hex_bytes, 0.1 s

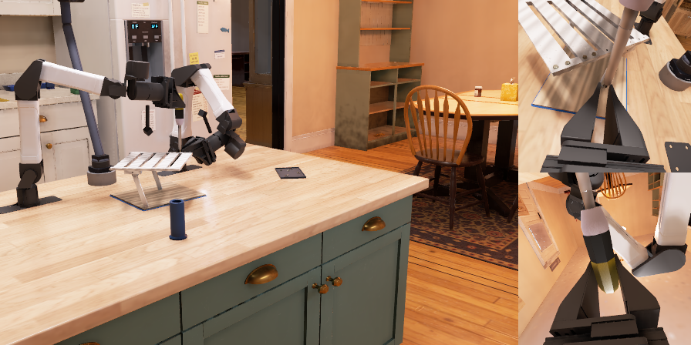R -269 262 1913, 68 11 72, -72 0 69, 27. L -263 416 1917, -66 35 -66, -70 2 71, 12. Camera 548, 0 25 97, 100 0 0

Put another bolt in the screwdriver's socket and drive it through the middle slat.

800800800800800800C448008047FE800800800D57
